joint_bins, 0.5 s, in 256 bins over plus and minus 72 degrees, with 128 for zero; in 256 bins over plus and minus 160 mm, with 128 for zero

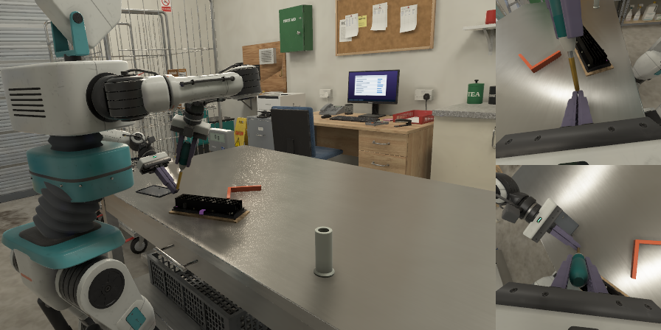R joints 93 24 -99 97 -81 59 37, 448 32 154, 0 40 -92, 55 -77 -33, 30. L joints 58 51 -85 92 -63 46 -73, 450 98 36, 0 -73 -68, -100 0 0, 2. Torso joints 360. Base. Camera -490 -983 472, 77 59 -25, 59 -80 -6

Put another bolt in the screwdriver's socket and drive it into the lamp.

127 128 129 128 128 129 114 0 128 128 128 128 128 128 128 0 128 128 128 128
